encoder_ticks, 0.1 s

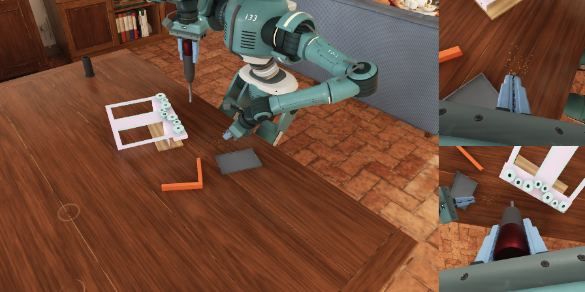R joints 112 2 -83 78 -70 101 56, 409 64 1087, 0 0 -100, 39 -92 0, 38. L joints 94 78 -116 121 -71 44 -44, 369 224 834, 10 -59 -80, -95 -29 10, 2. Torso joints 335. Base. Camera 1015 897 1554, -52 -57 -64, -75 66 2
3323,2070,1101,2934,1256,3203,2688,38,3116,2936,724,3421,1240,2545,1548,2,335,0,0,2048

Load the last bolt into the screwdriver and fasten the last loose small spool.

3322,2070,1100,2936,1255,3200,2694,28,3024,2914,776,3394,1453,2443,1313,0,334,0,0,2048
